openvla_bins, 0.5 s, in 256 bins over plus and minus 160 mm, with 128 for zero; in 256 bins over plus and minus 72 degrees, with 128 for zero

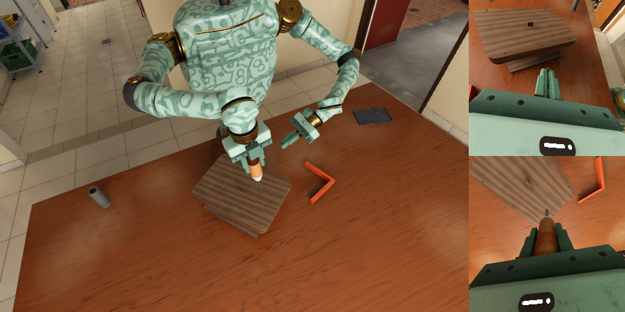R 53 23 692, 23 61 76, 88 -46 11, 34. L 182 -43 947, -74 63 23, -38 -67 64, 2. Base. Camera 840, -11 -65 -75

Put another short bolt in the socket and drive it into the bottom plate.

141 56 183 136 143 118 57 128 128 128 128 128 128 8 128 128 128
